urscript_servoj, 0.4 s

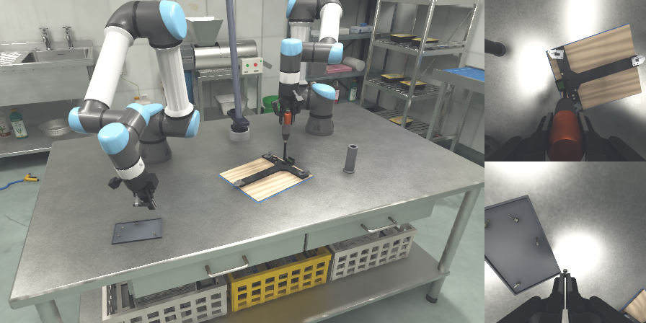R joints -29 14 115 113 82 -92, 520 -487 71, -18 25 -95, -86 44 28, 2. L joints 34 -8 119 112 90 34, 330 82 209, 2 0 -100, 0 -100 0, 35. Camera 1451 -522 700, -82 31 -48, 35 94 0
servoj([-0.5071, 0.2455, 2.0098, 1.9654, 1.4382, -1.6061]) # right
rq_move(250) # right
servoj([0.5850, -0.1424, 2.0728, 1.9513, 1.5759, 0.5872]) # left
rq_move(150) # left

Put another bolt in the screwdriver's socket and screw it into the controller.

servoj([-0.4897, 0.2558, 1.9821, 1.7940, 1.3615, -1.3648]) # right
rq_move(255) # right
servoj([0.5861, -0.1397, 2.0813, 1.9650, 1.5774, 0.5879]) # left
rq_move(254) # left
